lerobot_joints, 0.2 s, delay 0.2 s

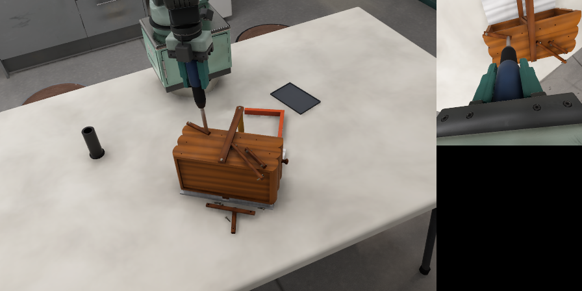R joints 3 19 -10 108 6 49 24, 446 -112 327, 8 1 -100, 64 77 6, 34. Camera 1240 -337 920, -67 22 -70, 39 92 -8
{"j1.pos": 2.9, "j2.pos": 19.0, "j3.pos": -9.9, "j4.pos": 108.0, "j5.pos": 5.9, "j6.pos": 48.7, "j7.pos": 24.0, "grip.pos": 37}

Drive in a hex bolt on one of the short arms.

{"j1.pos": 3.6, "j2.pos": 19.1, "j3.pos": -10.1, "j4.pos": 107.8, "j5.pos": 5.0, "j6.pos": 50.0, "j7.pos": 22.4, "grip.pos": 0}
